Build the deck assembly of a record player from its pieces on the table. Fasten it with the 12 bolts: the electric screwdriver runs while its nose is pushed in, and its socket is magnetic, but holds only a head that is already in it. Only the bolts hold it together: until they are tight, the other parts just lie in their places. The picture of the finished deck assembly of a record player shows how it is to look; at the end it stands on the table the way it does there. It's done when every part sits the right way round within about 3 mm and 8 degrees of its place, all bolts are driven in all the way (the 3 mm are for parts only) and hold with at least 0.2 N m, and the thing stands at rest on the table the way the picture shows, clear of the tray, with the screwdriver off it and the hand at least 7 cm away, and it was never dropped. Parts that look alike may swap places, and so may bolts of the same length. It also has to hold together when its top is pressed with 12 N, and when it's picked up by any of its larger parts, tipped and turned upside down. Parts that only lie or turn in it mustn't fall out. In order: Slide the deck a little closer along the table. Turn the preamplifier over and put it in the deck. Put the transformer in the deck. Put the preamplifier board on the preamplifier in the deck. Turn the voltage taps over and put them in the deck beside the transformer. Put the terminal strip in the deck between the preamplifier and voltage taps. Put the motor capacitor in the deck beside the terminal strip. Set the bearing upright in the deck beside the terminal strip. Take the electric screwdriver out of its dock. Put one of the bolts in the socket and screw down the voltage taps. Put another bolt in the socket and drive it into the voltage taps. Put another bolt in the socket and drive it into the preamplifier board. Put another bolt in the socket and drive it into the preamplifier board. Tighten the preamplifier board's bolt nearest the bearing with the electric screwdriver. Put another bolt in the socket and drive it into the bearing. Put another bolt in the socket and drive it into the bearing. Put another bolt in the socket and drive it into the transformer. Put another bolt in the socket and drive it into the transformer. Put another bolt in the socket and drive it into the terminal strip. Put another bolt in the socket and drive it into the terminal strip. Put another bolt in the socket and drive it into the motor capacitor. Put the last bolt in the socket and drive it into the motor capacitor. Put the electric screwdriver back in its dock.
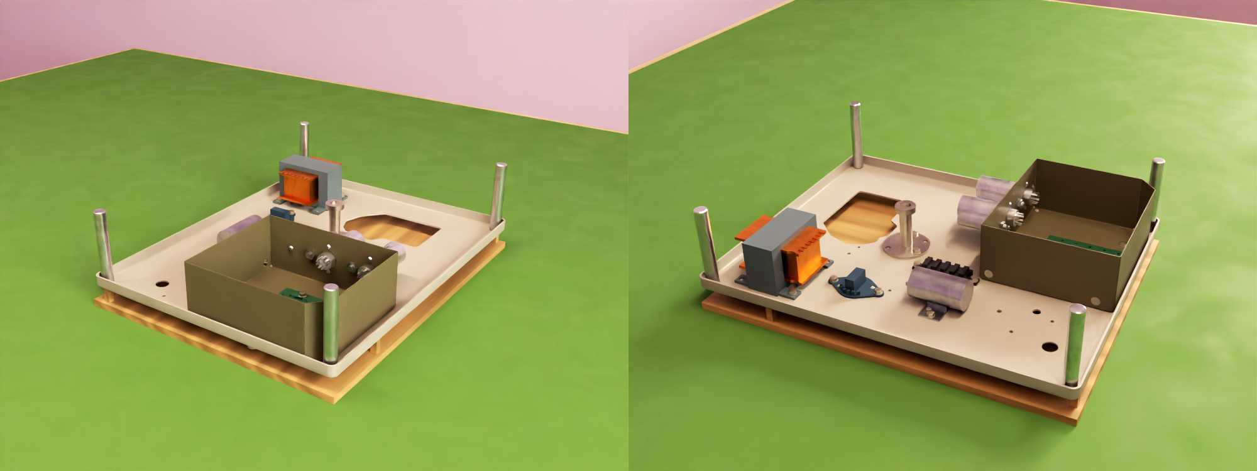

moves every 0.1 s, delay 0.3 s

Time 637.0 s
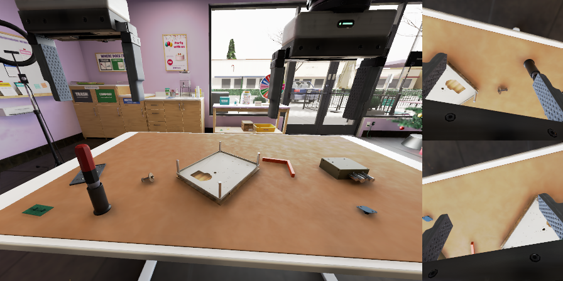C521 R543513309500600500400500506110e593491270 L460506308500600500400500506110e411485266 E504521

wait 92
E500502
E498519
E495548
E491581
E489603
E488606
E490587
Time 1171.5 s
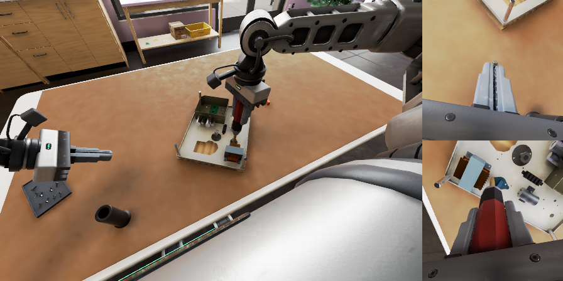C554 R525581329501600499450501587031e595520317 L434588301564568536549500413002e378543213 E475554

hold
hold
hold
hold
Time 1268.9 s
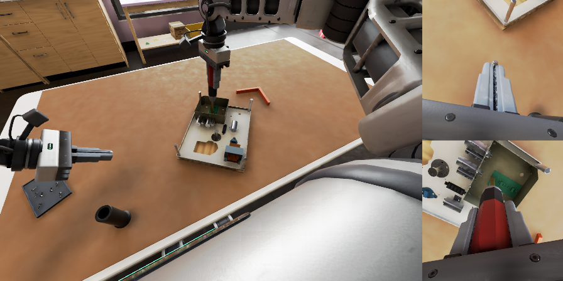C554 R506579369500600499450501587031e565517330 L434589302564568536549500413002e378543213 E475554

hold
hold
hold
hold
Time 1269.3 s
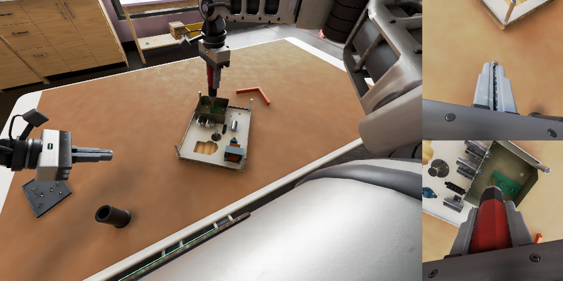C554 R506579369500600499450501587031e565517330 L434589302564568536549500413002e378543213 E475554

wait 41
R501505499
R500507499
R500508499
R501508499
hold
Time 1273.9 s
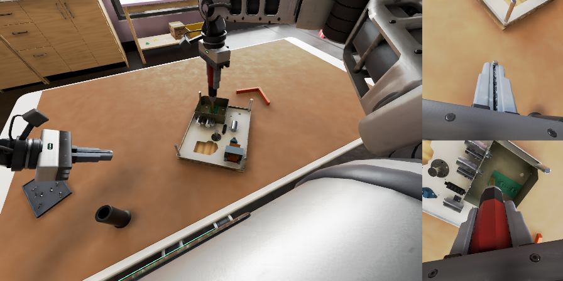C554 R506579369500600499450501587031e566517330 L434589302564568536549500413002e378543213 E475554

R501507500
R500507500
hold
hold
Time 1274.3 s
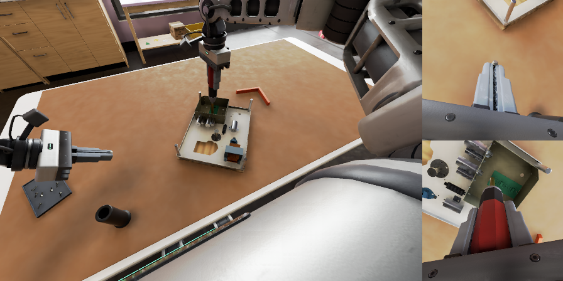C554 R506579369500600499450501587031e566517330 L434589302564568536549500413002e378543214 E475554

R501508500
hold
hold
R500507500
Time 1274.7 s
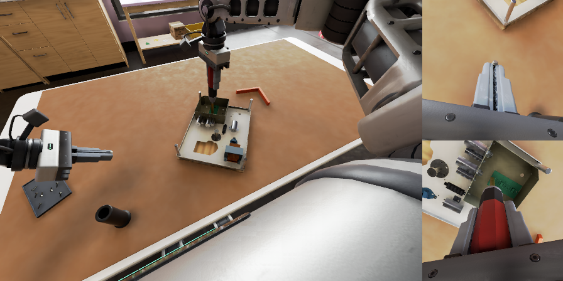C554 R506579369500600499450501587031e565517330 L434589302564568536549500413002e378543214 E475554

hold
hold
hold
hold
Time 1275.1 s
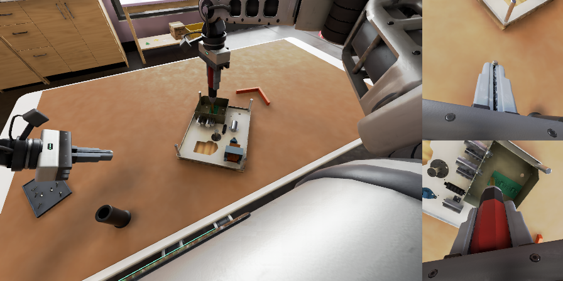C554 R506580369500600499450501587031e565518330 L434589302564568536549500413002e378543214 E475554

hold
R500505499
R500502499
R500501500
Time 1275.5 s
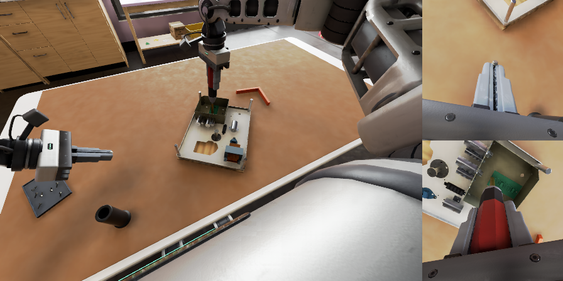C554 R506580369500600499450501587031e565518330 L434589302564568536549500413002e378543214 E475554

hold
hold
R500503499
hold
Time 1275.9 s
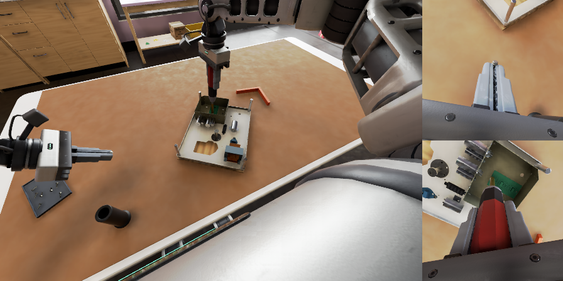C554 R506579369500600499450501587031e565517330 L434589302564568536549500413002e378543213 E475554

hold
hold
hold
hold
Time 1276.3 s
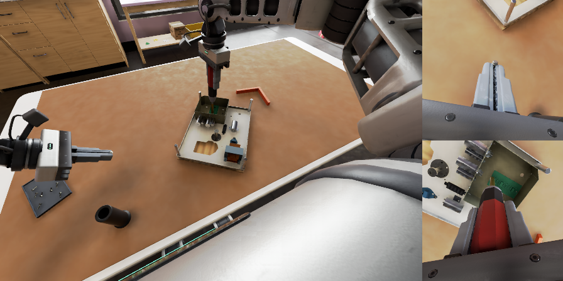C554 R506579369500600499450501587031e565517330 L434589302564568536549500413002e378543213 E475554

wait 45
R500500500
R500495500
R499487499
R499474499
R499466499
R498465498
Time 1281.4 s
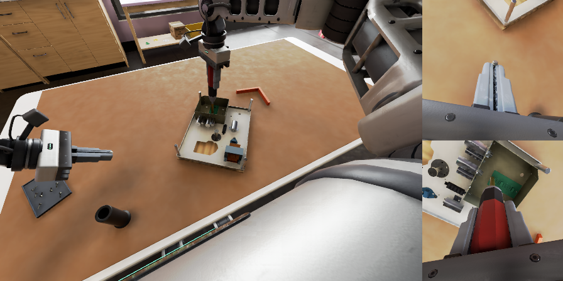C554 R506578369500600498450501587031e566516329 L434589302564568536549500413002e378543213 E475554

R492465491499500502500
R484465482497500505500
R476469473496500508500
R471475467495500509500
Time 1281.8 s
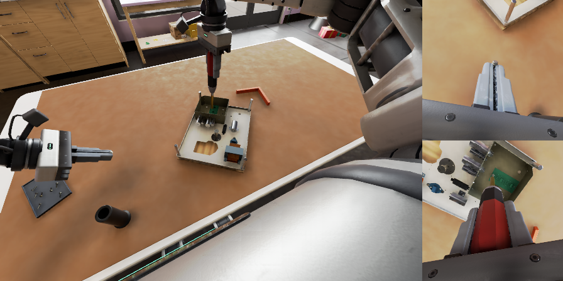C554 R505565368499600498450501587031e565511328 L434589302564568536549500413002e378543213 E475554

R467483463493500511500e499495499
R465490461493500512500
R466495461492500513500
R467499461492500514500
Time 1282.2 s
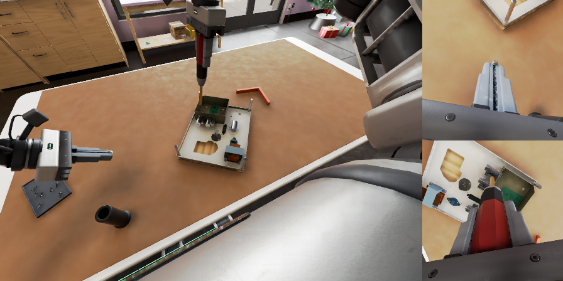C554 R492553354485598491450501587031e564508328 L434589302564568536549500413002e378543213 E475554

R467500460492500514500
R466499457492500513500
R465498457493500512500e494505502
R466497460494501511500
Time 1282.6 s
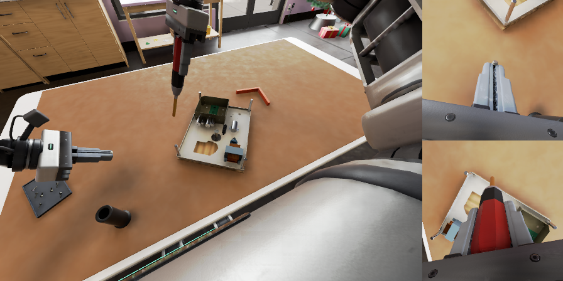C554 R478552337467592480450500587031e565511328 L434589302564568536549500413002e378543213 E475554

R470500465495500509500
R475505470496500507500
R480509479
R486511487499500502500
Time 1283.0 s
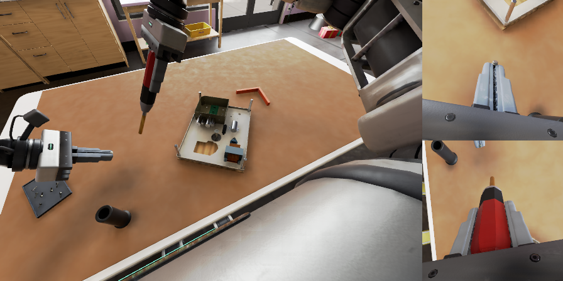C554 R465551322454585474451500587031e561513330 L434589302564568536549500413002e378543213 E475554

R491509494
hold
hold
hold
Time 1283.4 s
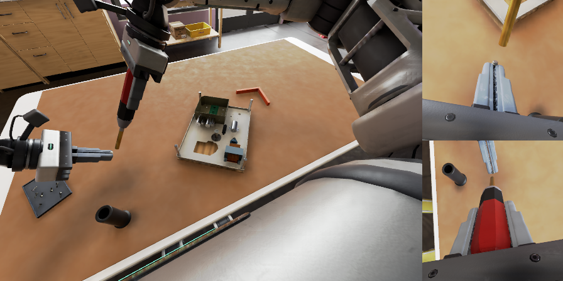C554 R457556314450582471450500587031e556515330 L434589302564568536549500413002e378543213 E475554

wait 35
L502500500
L505500500
L506500500
L505499501
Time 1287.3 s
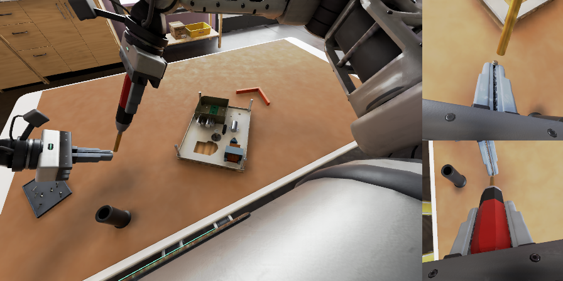C554 R457556314450582472450500587031e556515330 L434589302564568536549500413002e378543213 E475554

L502497500
L501497500
hold
L501499501
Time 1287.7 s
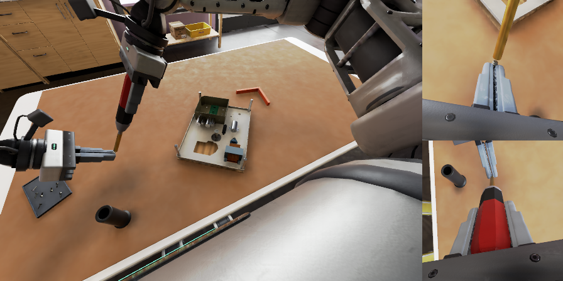C554 R457556314450582472450500587031e556515330 L436589302564568536549500413002e378543214 E475554

L502498501
L503496501
L503495502
L504494503
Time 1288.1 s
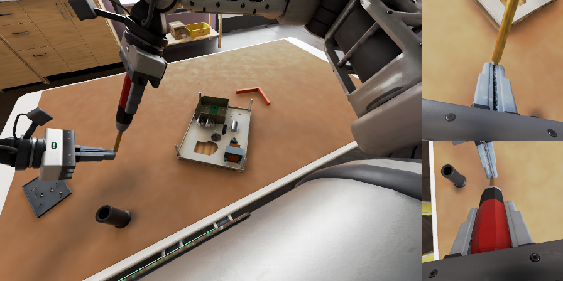C554 R457556314450582472450500587031e556515330 L436588302564568536549500413002e378543214 E475554

L504494503
L504494502
L504493502
hold
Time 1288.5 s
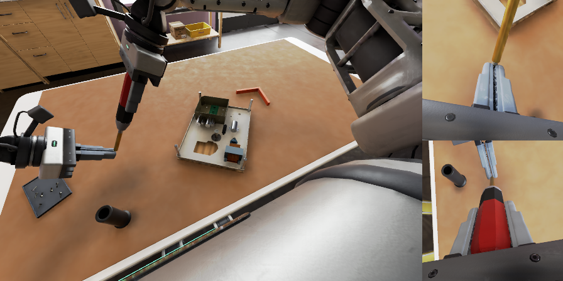C554 R457555314450582472450500587031e556515330 L437587303563569535549500413002e378543215 E475554

L503495501
hold
R499503499
hold
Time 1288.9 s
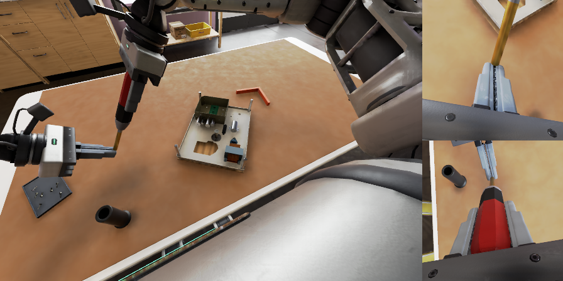C554 R457555314450582471450500587031e557515330 L437586303563569535549500413002e378542216 E475554

hold
hold
hold
hold
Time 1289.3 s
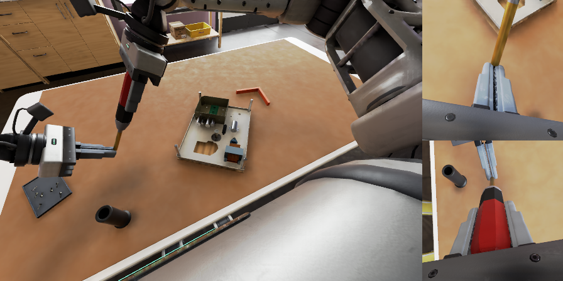C554 R457555314450582471450500587031e556515330 L437586303563569535549500413002e378542215 E475554

hold
hold
hold
hold
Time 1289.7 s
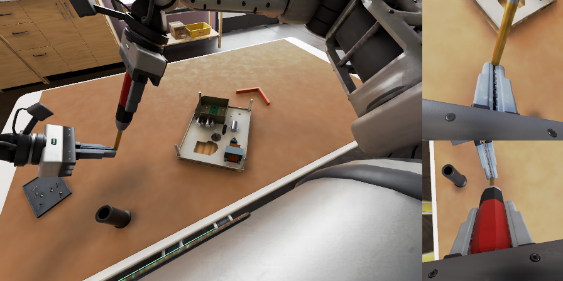C554 R457555314450582471450500587031e556515330 L437586303563569535549500413002e378542215 E475554

hold
hold
L503498501
hold
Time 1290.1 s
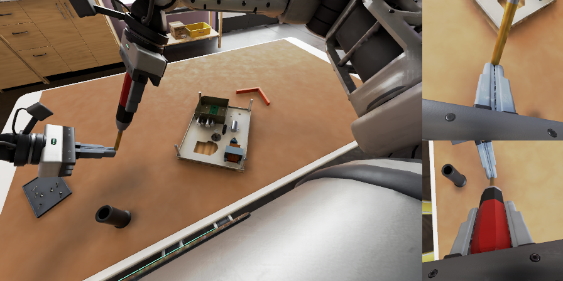C554 R457556314451582471450500587031e556515330 L437586303563569536549500413000e378542215 E475554

hold
hold
hold
hold
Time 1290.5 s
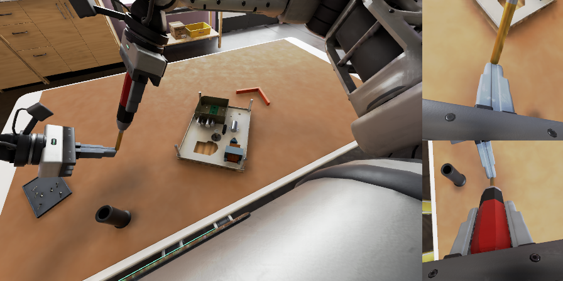C554 R457555314451582472450500587031e556515330 L437586303563569535549500413000e378542215 E475554

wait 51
L503497502501500499514
L503497502501500499511
hold
hold
R501498500 L499499499500500500503
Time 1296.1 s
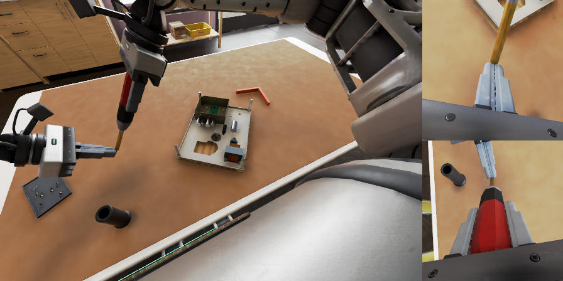C554 R457556314450582472450500587031e556515330 L438586303563569536549500413011e378542216 E475554

R505493504 L491495496500502501500
R510489509500500499500 L482493493500504503500
R516491521501500497500e510493498 L470502490501511509500
R522496531503500495500 L460514489501520514500
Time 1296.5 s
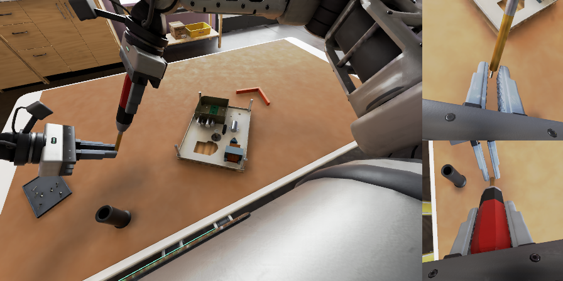C554 R458555315450582472450500587031e557515330 L435584302563569535548501412014e378542215 E475554

R528499540504500493500 L454521490502525518500
R531501544505500492500 L452522490502527520504
R534501544506500491500 L449523489502528521500
R535501543506500490500 L448523489501528522497
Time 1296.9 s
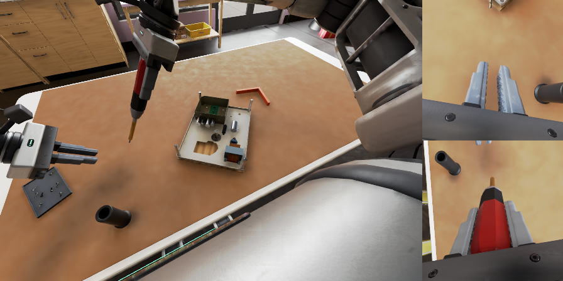C554 R468553329458587475450501587031e561513329 L418590298555581520519511402014e378541215 E475554

R535502544507500489500 L446524489501528522500
R534502544507500488500 L445524489502528522500
R533501543507500488500e496491498 L446524490502528521500
R532500541507500488500 L448523492502527521500e500498502
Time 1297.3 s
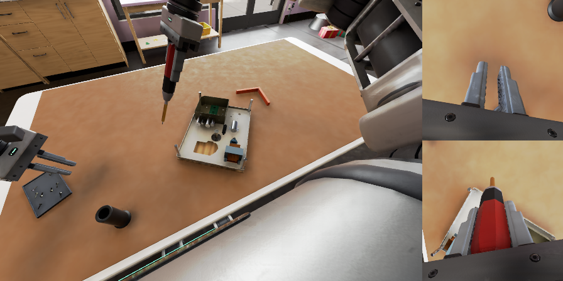C554 R481554345469594482450500587031e565512329 L399598294536593505480513403015e378541219 E475554

R532500542507500489500 L454523493501523518500
R532502544507500490500 L461523494501519515500
R531506544506500491500 L476524495501512510500
R529509541505500492500 L490521498501505505500
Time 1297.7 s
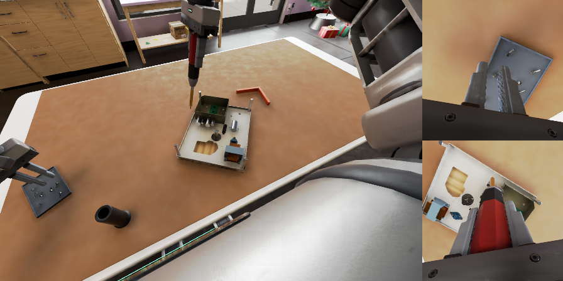C554 R495555363486599491450501587031e563509328 L377608291509600499443504418015e378541220 E475554

R523515532504500494500 L497513499
R516521523503500496500
R508526512
R504527504
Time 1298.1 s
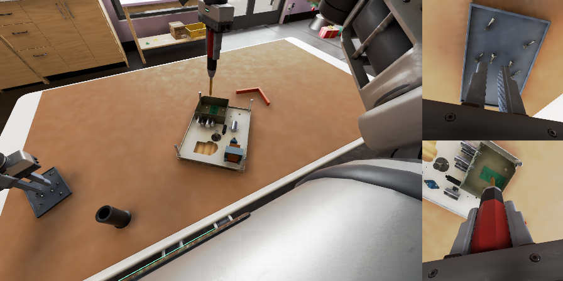C554 R509561381498600499450500587031e559511329 L370617289500600499434499425015e379543220 E475554

R501526501500500499500
R500522501
R499512500
hold
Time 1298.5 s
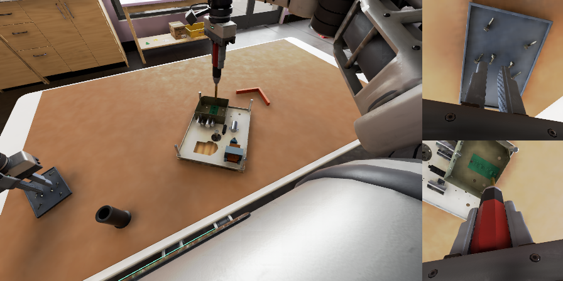C554 R510572383500600499450501587031e559516330 L370617289500600500434499425015e379543220 E475554

hold
R500499500
R500499500
hold
